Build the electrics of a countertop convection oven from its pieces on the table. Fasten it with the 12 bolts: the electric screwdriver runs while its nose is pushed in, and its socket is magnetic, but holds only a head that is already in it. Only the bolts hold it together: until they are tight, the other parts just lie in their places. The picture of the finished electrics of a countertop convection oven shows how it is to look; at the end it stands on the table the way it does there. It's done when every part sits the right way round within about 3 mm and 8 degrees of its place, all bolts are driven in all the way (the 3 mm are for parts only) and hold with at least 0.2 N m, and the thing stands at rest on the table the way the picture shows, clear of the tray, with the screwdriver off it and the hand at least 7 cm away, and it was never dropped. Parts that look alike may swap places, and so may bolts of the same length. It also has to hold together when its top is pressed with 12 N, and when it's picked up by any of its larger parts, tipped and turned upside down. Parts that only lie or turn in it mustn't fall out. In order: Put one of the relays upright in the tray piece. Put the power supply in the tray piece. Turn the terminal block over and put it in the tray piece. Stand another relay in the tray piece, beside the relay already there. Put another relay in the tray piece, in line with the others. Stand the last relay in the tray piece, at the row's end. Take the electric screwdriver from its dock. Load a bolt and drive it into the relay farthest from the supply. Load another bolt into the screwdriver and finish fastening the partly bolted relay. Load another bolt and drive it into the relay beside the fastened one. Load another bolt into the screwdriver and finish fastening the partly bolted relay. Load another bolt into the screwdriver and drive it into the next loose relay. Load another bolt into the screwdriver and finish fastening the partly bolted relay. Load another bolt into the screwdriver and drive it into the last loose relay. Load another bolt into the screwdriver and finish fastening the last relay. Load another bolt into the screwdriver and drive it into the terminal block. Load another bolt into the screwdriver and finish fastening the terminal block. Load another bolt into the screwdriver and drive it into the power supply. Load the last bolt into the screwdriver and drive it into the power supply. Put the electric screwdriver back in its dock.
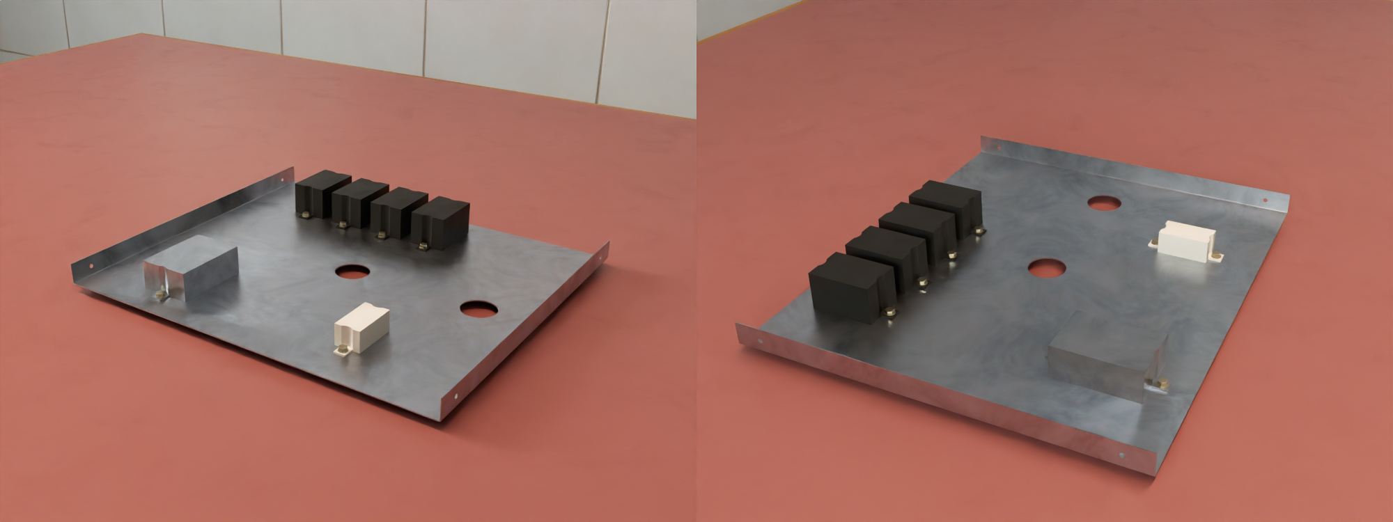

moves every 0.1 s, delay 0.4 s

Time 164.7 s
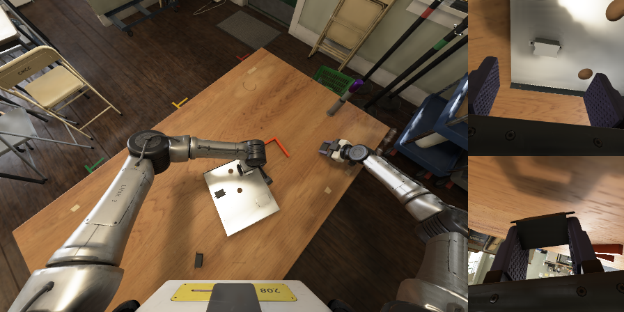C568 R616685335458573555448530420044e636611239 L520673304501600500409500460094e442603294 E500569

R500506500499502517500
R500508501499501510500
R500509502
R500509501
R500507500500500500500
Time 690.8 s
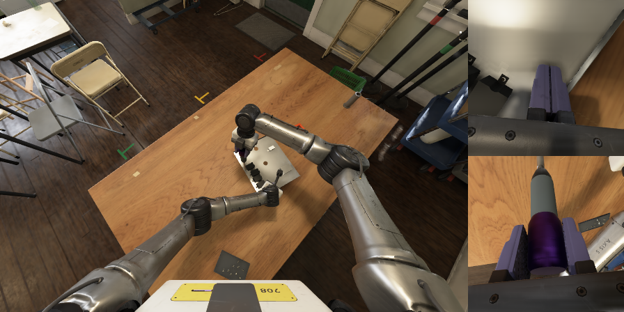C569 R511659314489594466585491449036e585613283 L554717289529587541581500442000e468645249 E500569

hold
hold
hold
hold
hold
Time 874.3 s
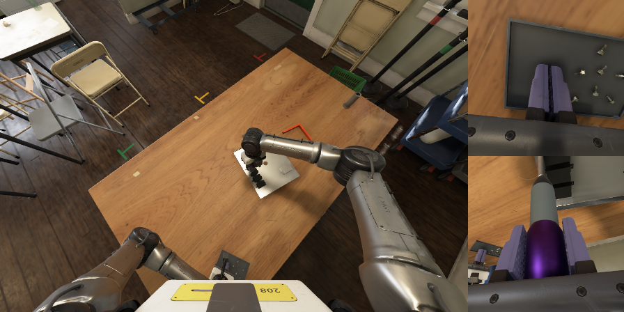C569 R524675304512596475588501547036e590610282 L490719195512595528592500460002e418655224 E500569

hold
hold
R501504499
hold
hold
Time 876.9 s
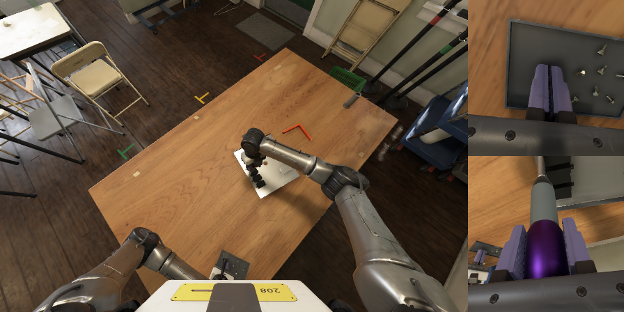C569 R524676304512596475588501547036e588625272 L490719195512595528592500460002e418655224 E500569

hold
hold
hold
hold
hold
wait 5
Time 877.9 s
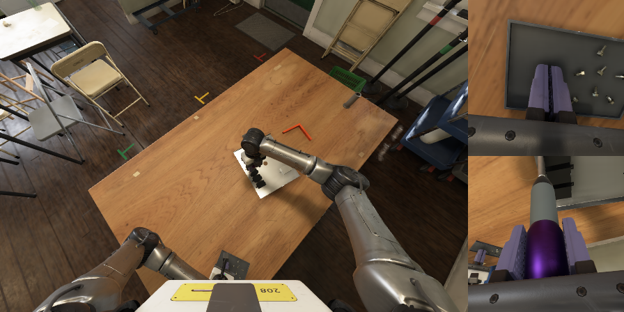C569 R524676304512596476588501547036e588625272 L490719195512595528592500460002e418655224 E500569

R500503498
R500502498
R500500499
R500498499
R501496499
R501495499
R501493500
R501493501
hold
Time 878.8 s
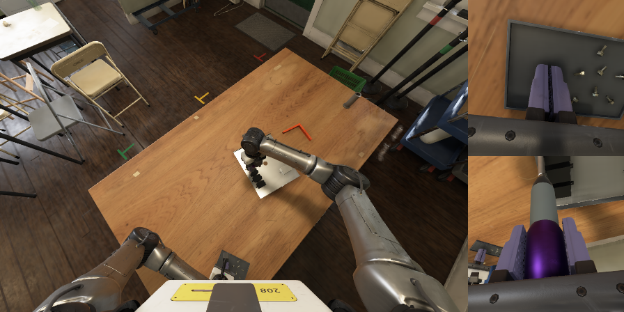C569 R524675303511596476588501547036e588625272 L490719195512595528592500460002e418655224 E500569

R500498501
hold
hold
R500499500
hold
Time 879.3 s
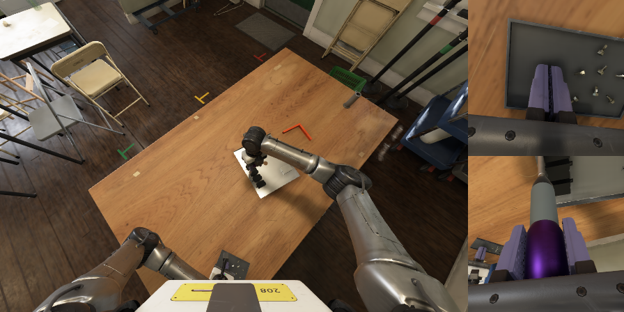C569 R524673304511596476588502547036e589624273 L490719195512595528592500460002e418655224 E500569

hold
hold
hold
hold
hold
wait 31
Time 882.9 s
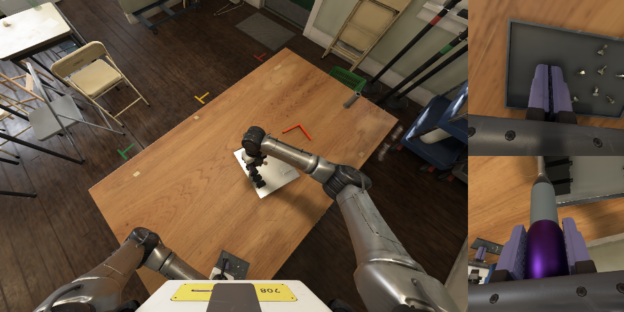C569 R524672304512596476588501547036e589624273 L490719195512595528592500460002e418655224 E500569

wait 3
R500496500e502496503 L500497500
R500493500e503491506 L500493500
R499489501e504487509 L501487504499499499500
R499485500 L502483509497498497500
R500481498501502500500e506486507 L503484520494495495500
R501479496501506500500e510483507 L505488531490493493500e485488523
R502480493502512500500 L508494542487491491500
R502482490503518500500 L510497549485490490500e483483533
R502486486504524501500 L509497549483489490500
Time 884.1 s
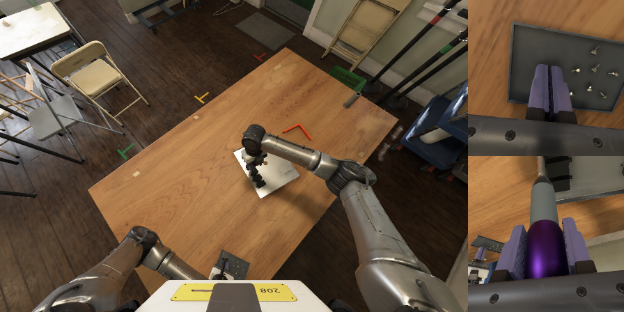C569 R524668303512596476588501547036e591619276 L491713197514596526592496462002e414653227 E500569

R503490484505529501500 L509497549482489491500
R504490482505532501500 L509498548481489493500e493481532
R504491481504534501500 L510499549480488494500
R504492481502534502500e517507483 L511498550479487495500
R504492482501535502500 L512496549479486496500
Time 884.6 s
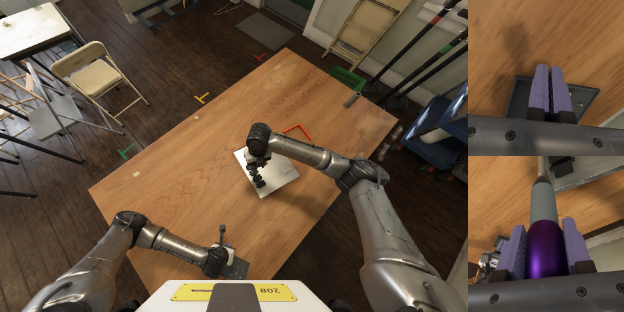C569 R525659298505598479598499518036e598618273 L495710220527596504595474483002e406645243 E500569

R505491482500535502500 L512496548478485497500
R505491481499535503500 L512497547477483497500
R504491480498535504500 L511497548476481497500
R503491480497535503500 L511495549475480497500
R502492484496532503500 L511495550475478496500
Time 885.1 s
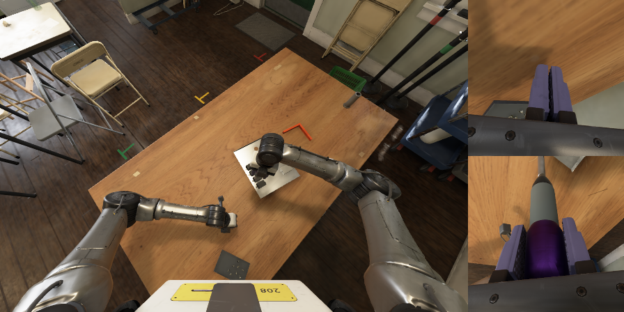C569 R527654287491599486588501452036e606622264 L501709248539589474592466520002e408636258 E500569

R501494489496528503500 L510496550475477496500e519504504
R497496494497522503500 L511497548476476497500
R492498500497516502500 L513495544478477497500
R488500507498509501500 L516496531482481498500
R486502511 L518497518487487499500
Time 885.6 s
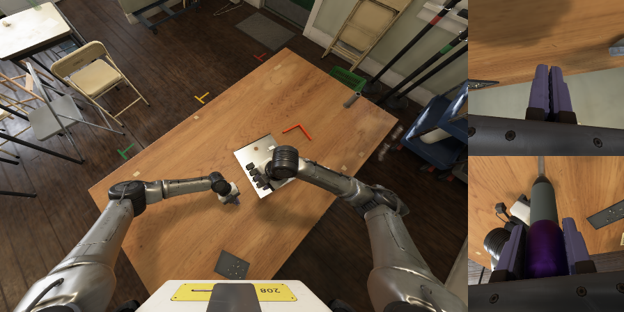C569 R529650278478597490546501411036e612627254 L506707274557570456574480565002e415636263 E500569

R487503512500501500500 L520499505493493499500
R489502510 L519500496
R492501508 L514500493499499500500
R496500506 L509500494
L504500497500500500500
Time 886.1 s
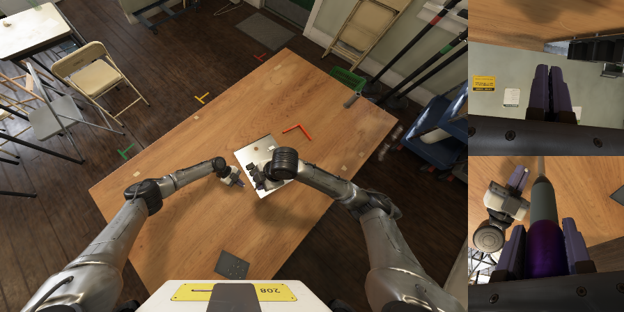C569 R523651281475596490532499405036e606630255 L515705288572555457551500586002e427639263 E500569

R500499501
hold
hold
hold
R500499500
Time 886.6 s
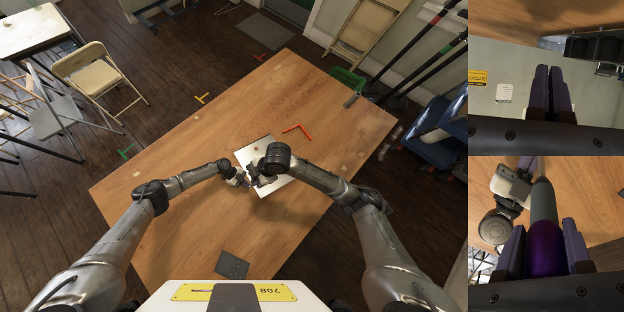C569 R521652284475596491532499405036e604631257 L519705286572554458551500586002e429640263 E500569

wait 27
R499500500
R498503501
R497505501
R497505501
R498504501 L500499501
R500503500
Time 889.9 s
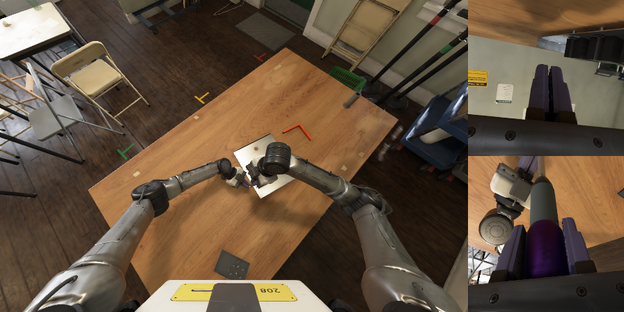C569 R520652284475596491532499405036e603631257 L519705286572554458551500586002e429640263 E500569

hold
R501501500
R501501500
R500501500
R500501500
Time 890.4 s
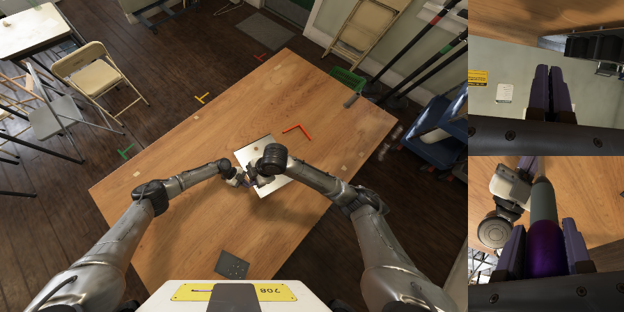C569 R519655284475596491532499405036e603632256 L519705286572554458551500586002e429639263 E500569

hold
L500499500
hold
hold
hold
hold
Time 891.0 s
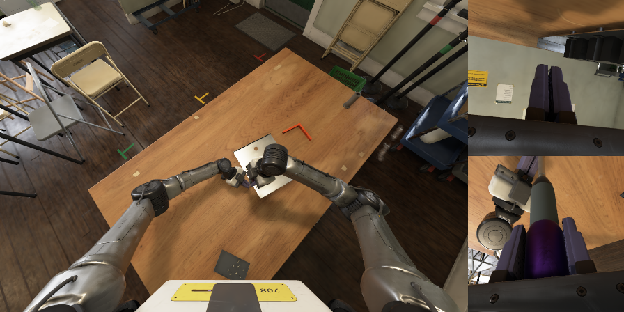C569 R520655284475596491532499405036e603632256 L519706286572555458551500586002e429639263 E500569

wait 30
R500500501
R500499501
R500498501
R501497500
R501498500
R500499501
R499501501
hold
R500501500
hold
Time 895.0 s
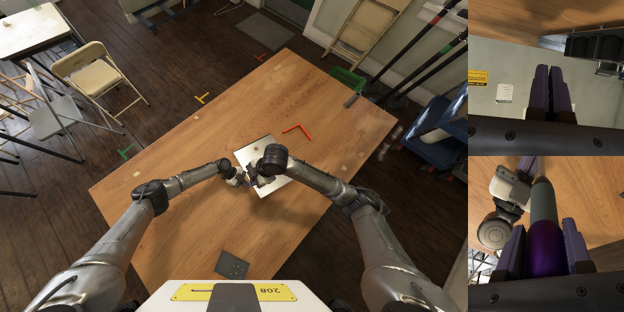C569 R520655284475596491532499405036e603632256 L519705286572554458551500586002e429639263 E500569

hold
hold
hold
hold
hold
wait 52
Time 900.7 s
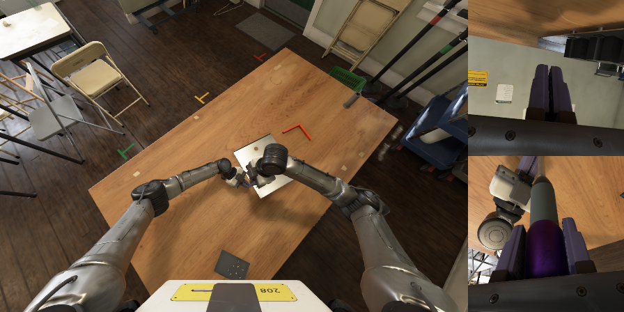C569 R520655284475596491532499405036e603632256 L519706286572555458551500586002e429639263 E500569

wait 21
R499500501
hold
hold
hold
hold
hold
hold
hold
hold
hold
hold
hold
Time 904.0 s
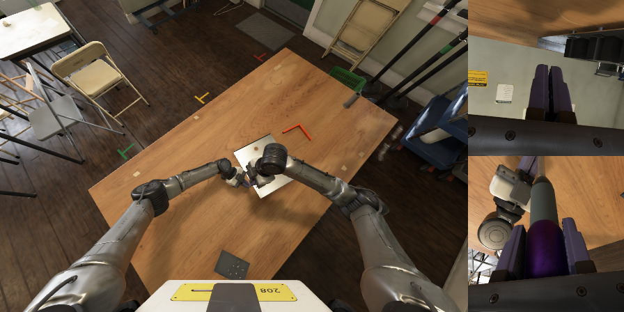C569 R519655284475596491532499405036e603632256 L519705286572554458551500586002e429639263 E500569

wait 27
R500499500
hold
R500499499
hold
R500499499500496500500
R500500499500491500500
R500500499500483500500
R501499499500475500500
R501499499500468500500e499488516
R501499499500464500500
R502499499500462499500
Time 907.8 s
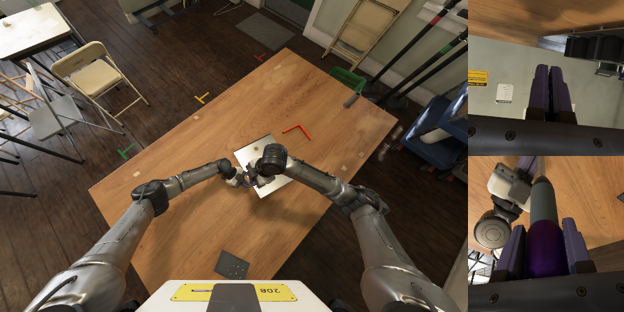C569 R519655284476596488544500410036e603631258 L519705286572554458551500586002e429639263 E500569

R502499499500462500500
R502500499500462500500e496483518
R502500499500462500500e497477521
R502499500500463500500
R502499500500463500500e494480519
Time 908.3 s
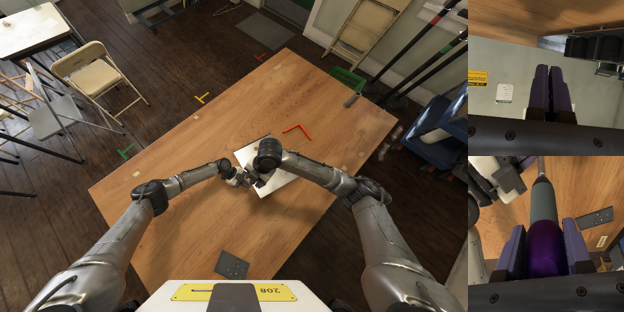C569 R520655283488596476589500454036e601625266 L519705286572554458551500586002e429639263 E500569

R502499500500464500500e495477520
R502499502500466500500
R502499502500473500500
R501499501500481500500
R500500500500490500500
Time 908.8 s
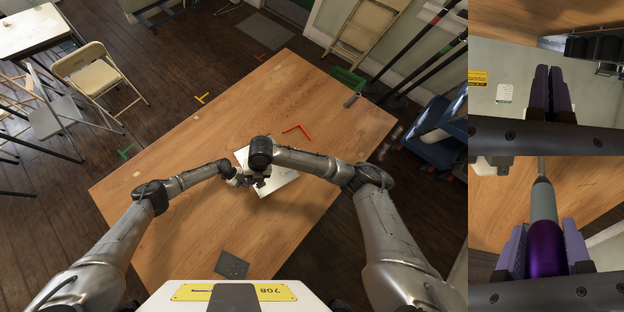C569 R521655283505596474598500519036e598614276 L519705286572554458551500586001e429640263 E500569

R500500500
hold
hold
R500500500500500500500
hold
